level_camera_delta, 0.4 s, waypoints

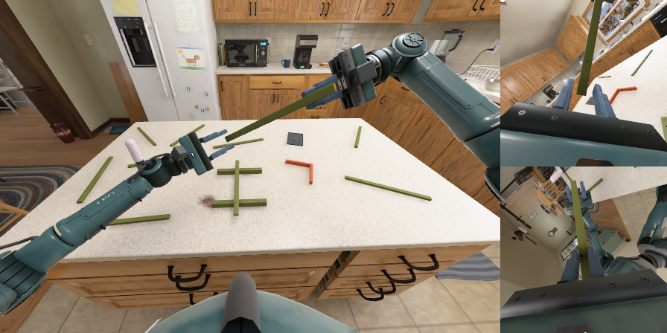R 130 112 371, -91 35 -23, 42 81 -40, 17. L -70 249 435, 84 -18 51, 42 82 -40, 36. Base. Head -2 39. Camera 521, 0 63 78, 100 0 0

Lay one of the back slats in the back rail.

R500500500500500500491 L504499503500500500500 B500500500
